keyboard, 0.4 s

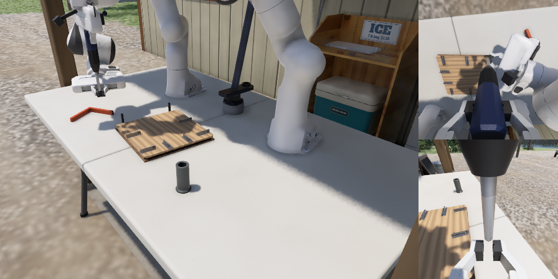R -419 417 1134, 29 25 -92, -95 0 -30, 12. L -415 216 1122, 0 100 0, -57 0 82, 33. Camera 587, 0 48 88, 100 0 0

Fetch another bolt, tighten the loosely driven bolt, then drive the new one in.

R> a16 f6 w37 i6 e1 l1 z5 L> d6 r4 s4 e1 x33
